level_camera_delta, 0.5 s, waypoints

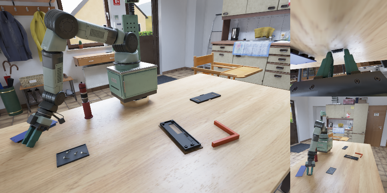R -529 416 573, -37 71 -60, 85 0 -53, 30. Camera 1195, -2 37 93, 100 6 0

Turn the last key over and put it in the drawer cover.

R501489500501501500495
